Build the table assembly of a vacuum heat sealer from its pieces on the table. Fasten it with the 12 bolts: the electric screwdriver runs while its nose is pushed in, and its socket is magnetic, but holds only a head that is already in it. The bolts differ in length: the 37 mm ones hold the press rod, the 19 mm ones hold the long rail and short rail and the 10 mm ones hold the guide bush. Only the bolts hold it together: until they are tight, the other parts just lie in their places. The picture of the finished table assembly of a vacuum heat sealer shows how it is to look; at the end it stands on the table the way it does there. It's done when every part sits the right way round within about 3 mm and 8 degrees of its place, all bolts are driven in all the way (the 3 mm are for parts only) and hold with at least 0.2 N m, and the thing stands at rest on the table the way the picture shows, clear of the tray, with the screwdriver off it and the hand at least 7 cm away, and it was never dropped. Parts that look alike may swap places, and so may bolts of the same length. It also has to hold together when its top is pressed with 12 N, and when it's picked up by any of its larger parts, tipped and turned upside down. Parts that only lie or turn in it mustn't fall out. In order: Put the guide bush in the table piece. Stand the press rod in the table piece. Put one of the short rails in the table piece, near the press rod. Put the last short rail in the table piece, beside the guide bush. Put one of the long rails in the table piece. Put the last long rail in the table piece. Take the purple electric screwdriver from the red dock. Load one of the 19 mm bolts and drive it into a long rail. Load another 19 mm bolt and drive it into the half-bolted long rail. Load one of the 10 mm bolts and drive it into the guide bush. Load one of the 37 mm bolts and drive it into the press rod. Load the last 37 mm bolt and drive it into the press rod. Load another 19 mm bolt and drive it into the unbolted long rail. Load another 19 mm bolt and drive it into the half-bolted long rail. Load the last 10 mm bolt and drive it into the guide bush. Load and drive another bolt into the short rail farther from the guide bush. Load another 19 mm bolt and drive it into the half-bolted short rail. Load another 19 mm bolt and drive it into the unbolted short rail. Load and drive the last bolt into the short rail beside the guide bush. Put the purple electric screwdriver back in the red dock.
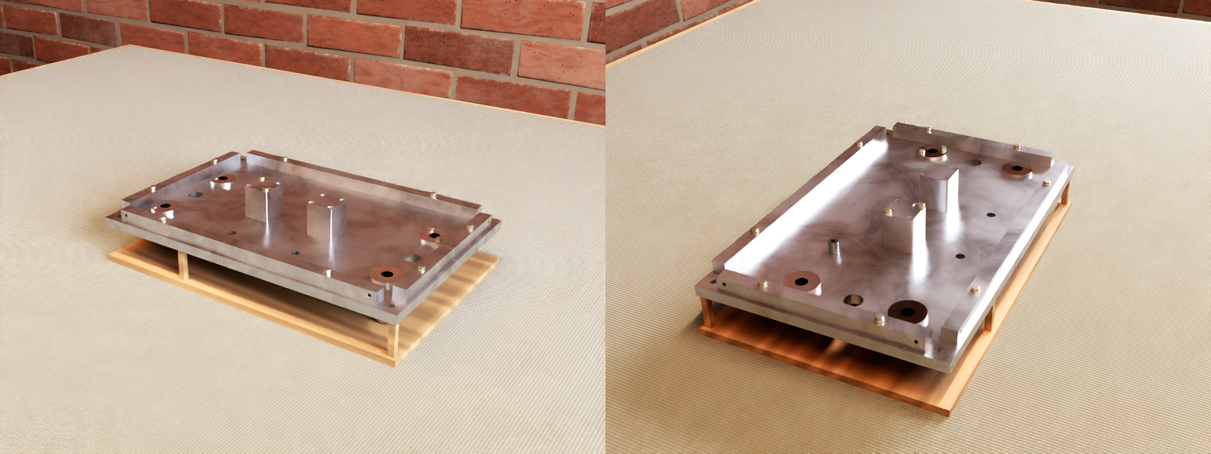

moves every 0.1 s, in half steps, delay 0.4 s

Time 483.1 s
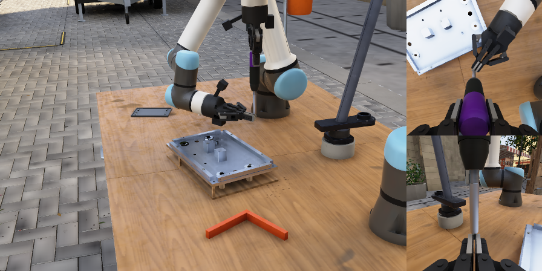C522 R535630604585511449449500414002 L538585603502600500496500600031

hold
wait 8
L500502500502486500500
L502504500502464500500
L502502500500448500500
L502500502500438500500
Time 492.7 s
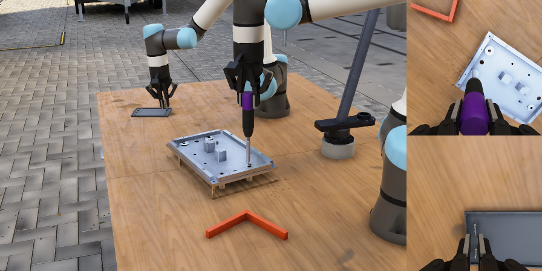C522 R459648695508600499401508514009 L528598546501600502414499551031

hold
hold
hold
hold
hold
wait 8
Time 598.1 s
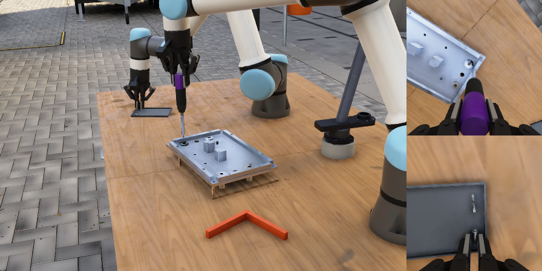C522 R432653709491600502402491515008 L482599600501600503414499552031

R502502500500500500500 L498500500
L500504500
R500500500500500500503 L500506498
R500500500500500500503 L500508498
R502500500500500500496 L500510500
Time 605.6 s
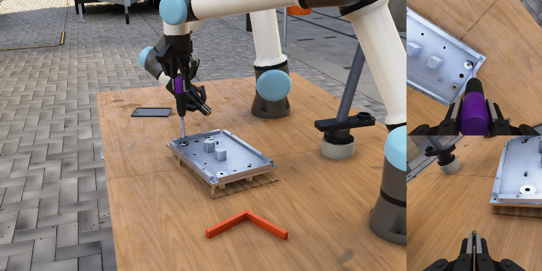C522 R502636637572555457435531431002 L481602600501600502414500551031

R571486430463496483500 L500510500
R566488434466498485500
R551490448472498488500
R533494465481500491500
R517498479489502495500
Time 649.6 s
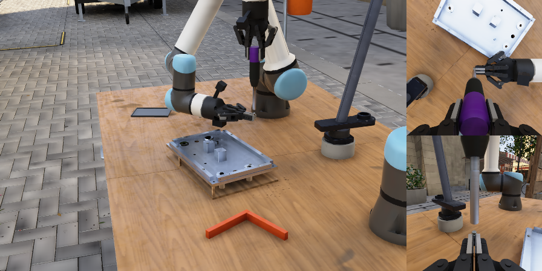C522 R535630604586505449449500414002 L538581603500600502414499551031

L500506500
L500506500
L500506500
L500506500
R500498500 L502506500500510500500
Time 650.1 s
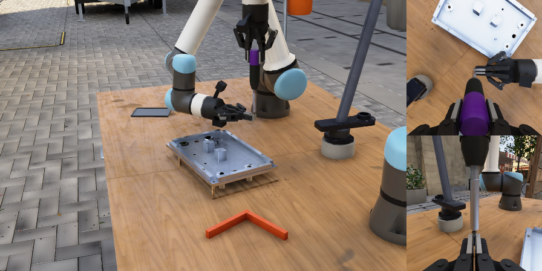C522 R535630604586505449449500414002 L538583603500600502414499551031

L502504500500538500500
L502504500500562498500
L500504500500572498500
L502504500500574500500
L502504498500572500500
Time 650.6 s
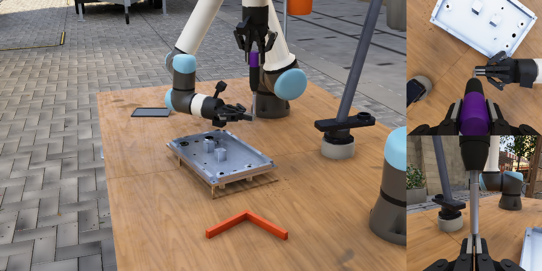C522 R535630604586506449449500414002 L538585603500600503416499554031

L500504498500574500500
L500504500500572498500
L500504500498554498500
L500504500500502500500
L500504500500462500500
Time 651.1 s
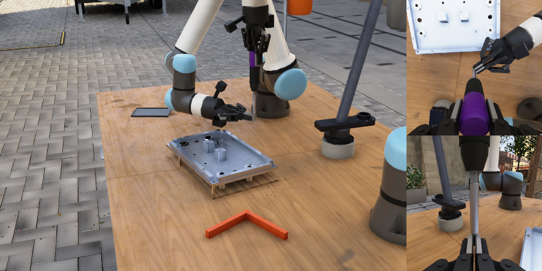C522 R535630604586506449449500414002 L538585603501600502465499594031

L500504502500468500500
hold
hold
hold
hold
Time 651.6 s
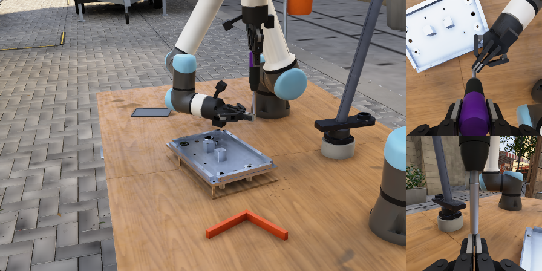C522 R535630604586506449449500414002 L538585603502600501490499600031

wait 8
L502504500500494500500
L502504500500474500500
L502504500500454500500
L502502502500442498500
L500502502500438498500
L498502502500434498500
L498502500502436498500
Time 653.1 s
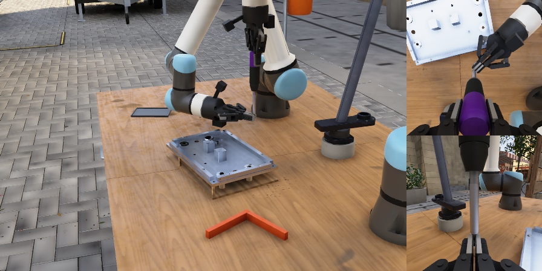C522 R535630604586506449449500414002 L538585603501600501473499596031

L498502498502436500500
L500502498500438500500
L500502498500442500500
L501502496500454500500
L502502498500490500500
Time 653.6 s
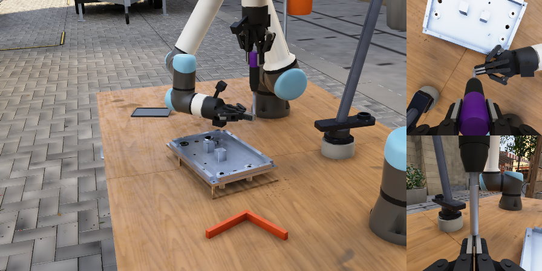C522 R535630604586506449449500414001 L538585603501600502424500565031

L502502502498526498500
L502500502498540498500
L500500500500536498500
L500500500500522498500
hold
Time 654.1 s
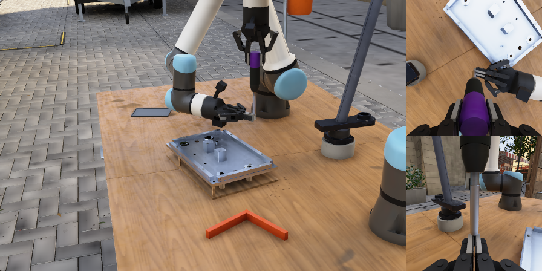C522 R535630604586506449449500414002 L538585603499600503404499529031

hold
hold
hold
hold
hold
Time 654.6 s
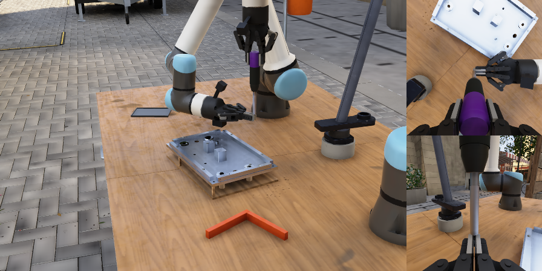C522 R535630604586506449449500414001 L538585603500600502414499551031

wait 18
R500500500500500500514
R500500500500500500506
hold
hold
hold
hold
hold
hold
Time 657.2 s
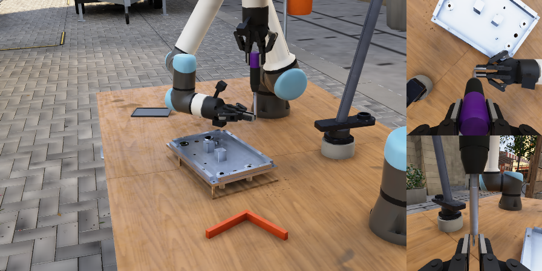C522 R535629604586506449449500414012 L538585603501600502414500551031

R498500502
R493500505
R483498508 L500496500
R470490516 L500492500
R457482526 L500490500
R446468532 L497490496
R436456535 L496490488
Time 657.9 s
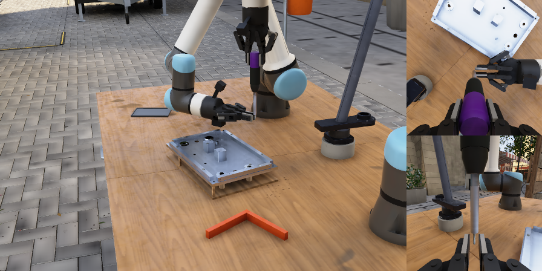C522 R534629605586506449449500414012 L538585603501600502414500551031

R435448537 L490494473
R439446537 L483500454
R440446537 L476504431
R448452532 L472506413
R463466521 L471510409
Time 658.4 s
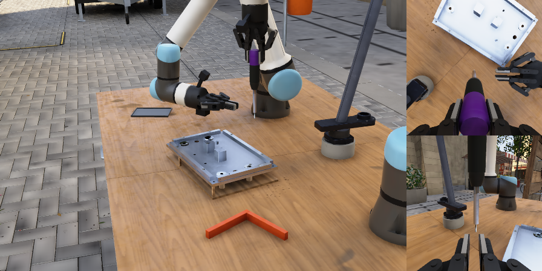C522 R520621613585506448448500414012 L537583601501600502414500552031

R480482513 L471510411
R491492505 L471508407
L471508407
L468508403
L468508401
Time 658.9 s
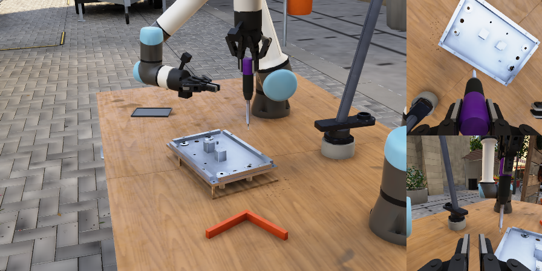C522 R507609621585507449448500414012 L530585581501600503414499552031

L466508404
L469510411
L473512421
L476514431
L483516448
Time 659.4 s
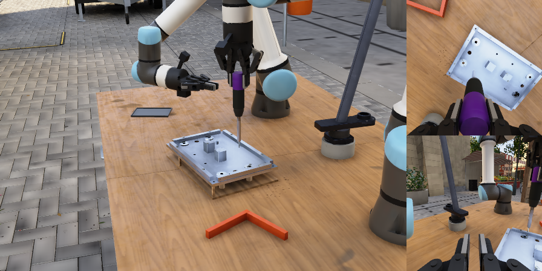C522 R506609622586506449449500414012 L522588554501600503414499552031

L489518465
L494512483
L497506496
L500502500
hold
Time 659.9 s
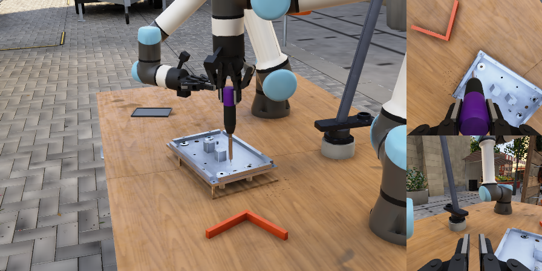C522 R506609622586506449449500414012 L516592536501600503414500551031

hold
hold
hold
hold
hold
hold
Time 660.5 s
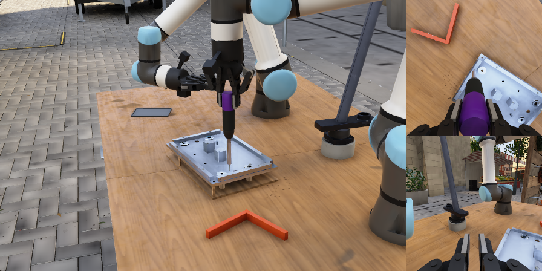C522 R506609622586506449449500414012 L515594535501600502414500551031

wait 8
L500502500
L498504502
L498506502
L500506500
L500506500
L500504500
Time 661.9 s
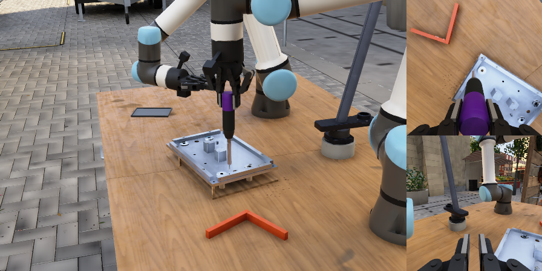C522 R506609622586506449449500414012 L515594535501600502414500551031

L500504500
L500506500
L500506500
L500506500
L498506500
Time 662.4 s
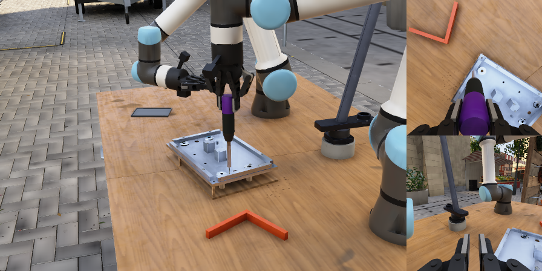C522 R506609622586506449449500414012 L515596535501600502414500551031

L498504500
L498500498
L499498496
L502498498
L504498499
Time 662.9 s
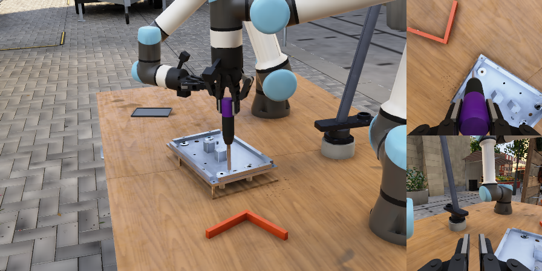C522 R506609622586506449449500414012 L515598535501600502414500551031

hold
L502498502
L501500504
L498500502
hold
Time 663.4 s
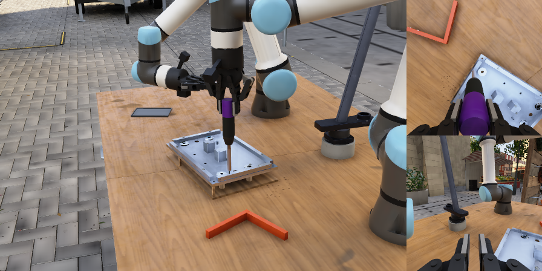C522 R506609622586506449449500414012 L515598535501600502414499551031

L498498500
L498500500
L500506500
L502508500
L502508500
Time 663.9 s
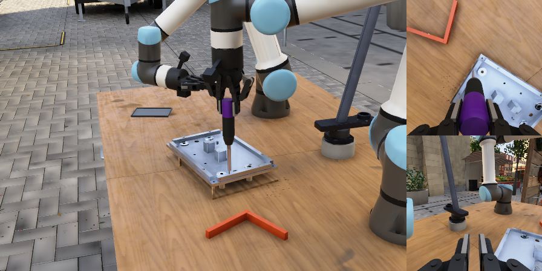C522 R506609622586506449449500414012 L515599535501600502414500551031

L500510500
L500514498
L500512498
hold
hold
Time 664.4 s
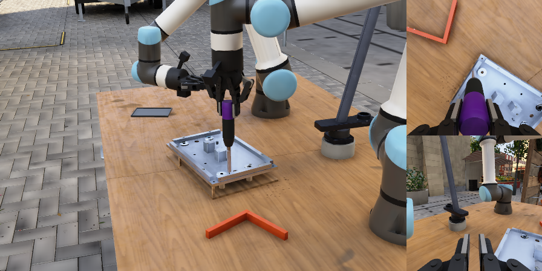C522 R506609622586506449449500414012 L515600535501600502414500551031

hold
hold
hold
hold
hold
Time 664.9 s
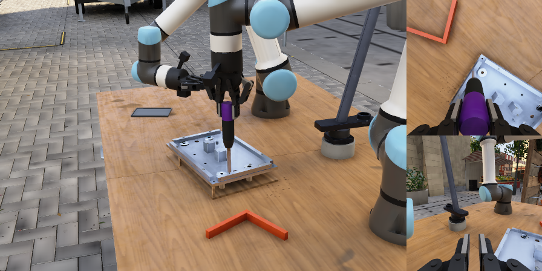C522 R506609622586506449449500414012 L515601535501600502414500551031

L502508500
hold
hold
hold
hold
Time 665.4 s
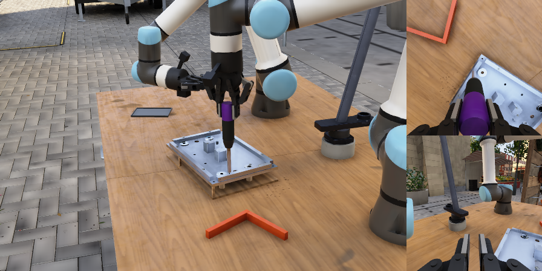C522 R506609622586506449449500414012 L515601535501600502414500551031

hold
hold
hold
L500508500
hold
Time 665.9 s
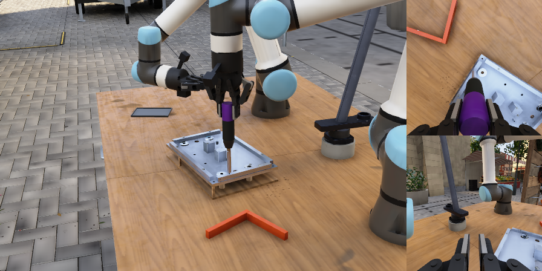C522 R506609622586506449449500414012 L515601535501600502414500551031

L500508500
hold
hold
L502508500
hold
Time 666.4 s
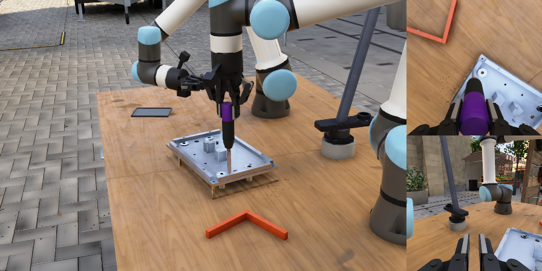C522 R506609622586506449449500414012 L515601535501600502414500551031

hold
hold
L500508500
hold
hold
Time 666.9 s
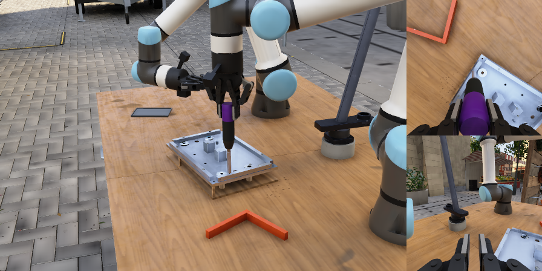C522 R506609622586506449449500414012 L515601535501600502414500551031

hold
hold
L500508500
hold
L502508500
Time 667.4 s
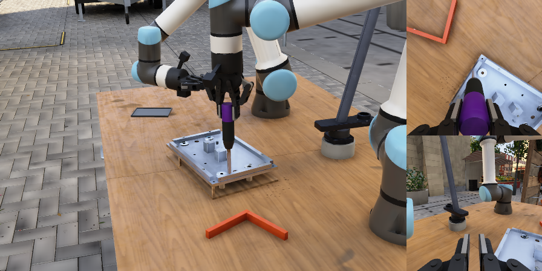C522 R506609622586506449449500414012 L515601535501600502414500551031

hold
hold
hold
L500508500
hold
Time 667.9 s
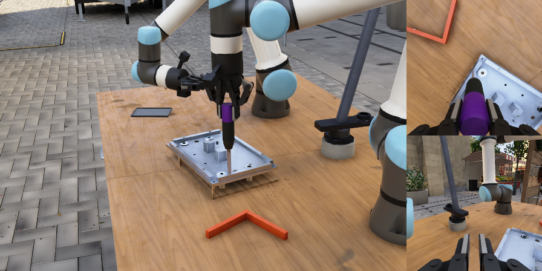C522 R506609622586506449449500414012 L515602535501600502414500551031

hold
hold
L502508500
hold
hold
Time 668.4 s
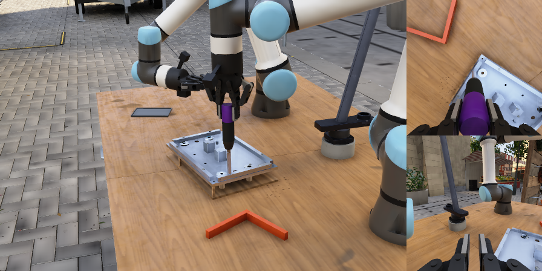C522 R506609622586506449449500414012 L515602535501600502414500551031

L500508500
hold
hold
hold
L500508500
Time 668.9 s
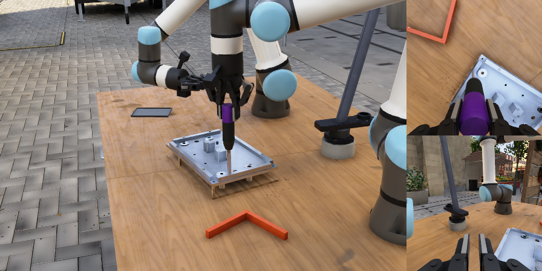C522 R506609622586506449449500414012 L515602535501600502414500551031

hold
hold
hold
hold
hold
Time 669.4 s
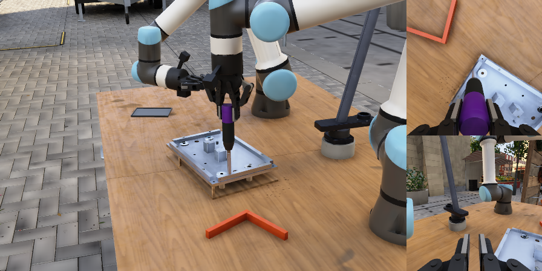C522 R506609622586506449449500414012 L515602535501600502414500551031

L502510500
hold
hold
hold
L500510500
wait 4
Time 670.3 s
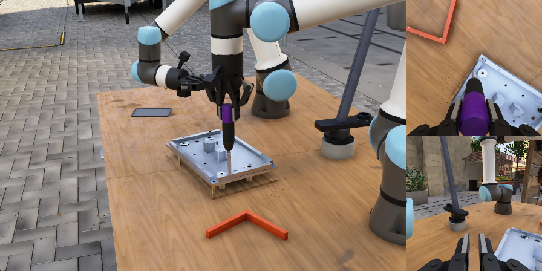C522 R506609622586506449449500414012 L515602535501600502414500551031

hold
hold
hold
hold
hold
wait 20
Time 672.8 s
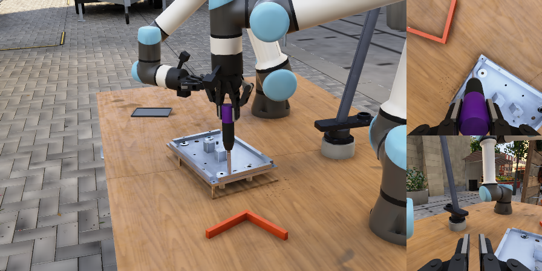C522 R506609622586506449449500414012 L515602535501600502414500551031

hold
hold
hold
hold
hold
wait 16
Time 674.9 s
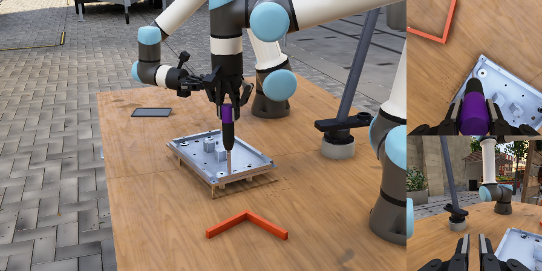C522 R506609622586506449449500414012 L515602535501600502414500551031

hold
hold
hold
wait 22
L502508500
L502506500
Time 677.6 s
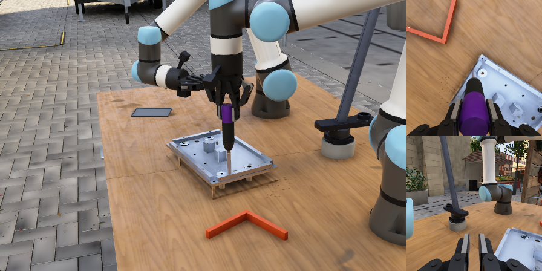C522 R506609622586506449449500414012 L515602535501600502414500551031

L502498498
L501492494
L501488480
L501484462
L501482433
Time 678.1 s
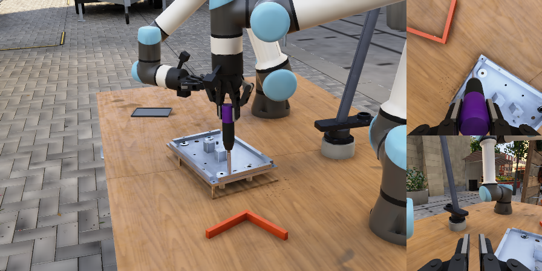C522 R506609622586506449449500414012 L515602535501600502414500551031

L502484415
L502484401
L502484397
L502486397
L502486399
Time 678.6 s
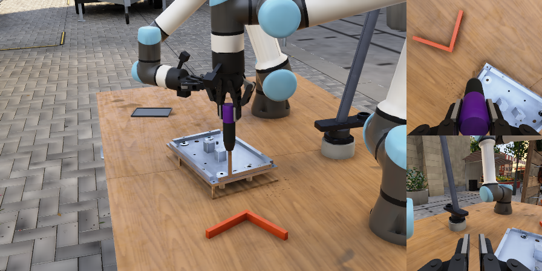C522 R506609622586506449449500414012 L515599524501600503414499552031

L502488399
L499486395
L501484395
L501484393
L501484395498500500500
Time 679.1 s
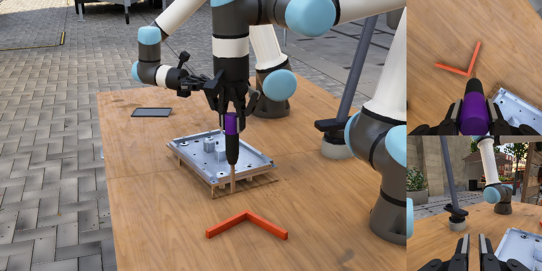C522 R506609622586506449449500414012 L515596499501600503414499551031

L501486393
L501486393
L501488393
L502488397
L501488403
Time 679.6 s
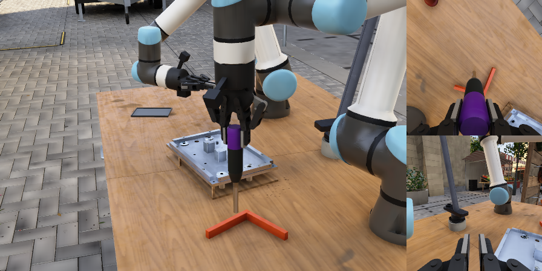C522 R506609622586506449449500414012 L516592471501600503414499552031

L500486401
L500486397
L500486397
L501486393
L502490401
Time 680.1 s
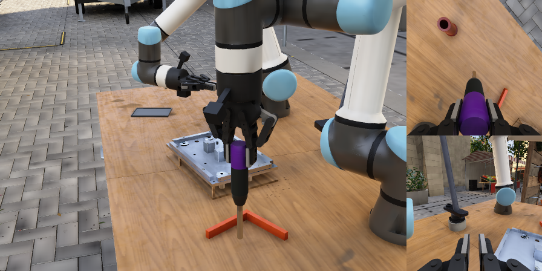C522 R506609622586506449449500414012 L516589442501600502414499552031

L504496413
L502502429
L501508449
L500510472
L500510488
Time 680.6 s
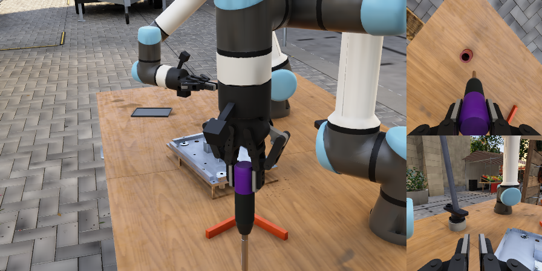C522 R506609622586506449449500414012 L516585412501600502414500552031

hold
hold
hold
hold
hold
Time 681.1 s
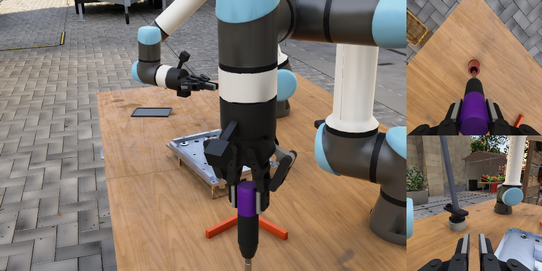C522 R506609622586506449449500414012 L517588402501600502414500552031

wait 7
L500500500
L500502500
L500504500
L500508500
L500512500
L502516500
L502520500
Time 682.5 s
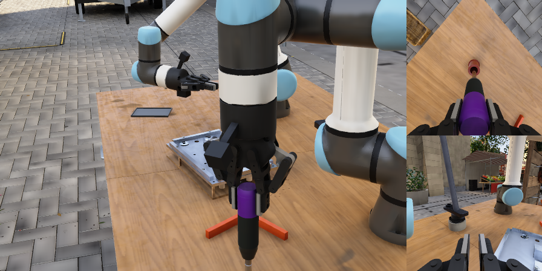C522 R506609622586506449449500414012 L517588402501600502414500552031

L500524500
L498526500
L500532500
L500540500
L500544500
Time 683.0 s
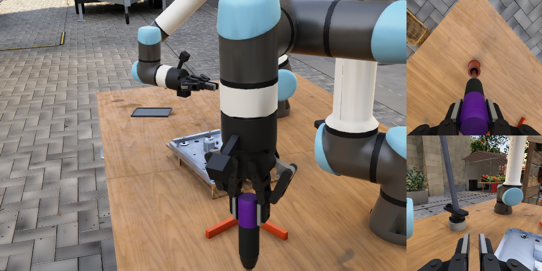C522 R506609622586506449449500414012 L517593402501600502414500552031

L500544500
L500542500
L500530500
L502520500
L502510500
